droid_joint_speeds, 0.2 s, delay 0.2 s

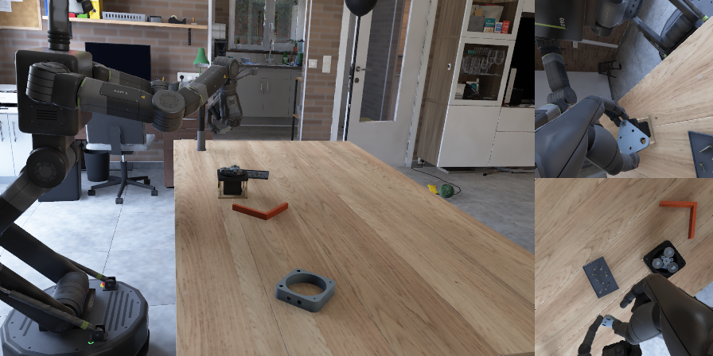R joints 80 6 -54 67 66 -96 130, 584 60 237, -1 80 -61, 27 -58 -77, 11, tips 15 29 125, 15 66 125, 6 43 74, -10 40 66, -22 39 59. L joints 72 27 -49 65 106 -97 -132, 557 112 193, 36 -53 -77, 88 46 9, 53, tips 15 -12 124, 24 -81 126, 6 -78 125, -10 -43 56, -22 -42 51. Torso joints 264. Base. Camera 368 -1547 536, 21 93 -31, 98 -20 5

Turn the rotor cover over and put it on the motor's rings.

[-0.01, 0.01, 0.01, 0.03, 0.00, -0.01, 0.01, 0.88, 0.000, 0.000, 0.000, 0.000, 0.000, 0.000, 0.000, 0.000, 0.000, 0.000, 0.000, 0.000, 0.000, 0.000, 0.000, 0.00, 0.00, 0.00, 0.00, 0.00, 0.00, 0.00, 0.60, 0.000, 0.000, 0.000, 0.000, 0.000, 0.000, 0.000, 0.000, 0.000, 0.000, 0.000, 0.000, 0.000, 0.000, 0.000, 0.000, 0.000, 0.000, 0.00]
